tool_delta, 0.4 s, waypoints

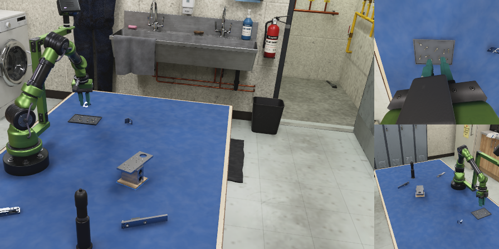R -468 729 1753, 3 98 19, 99 -5 10, 22. Camera 832, 3 42 91, 100 -6 0

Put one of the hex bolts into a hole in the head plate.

R489514516499492440500
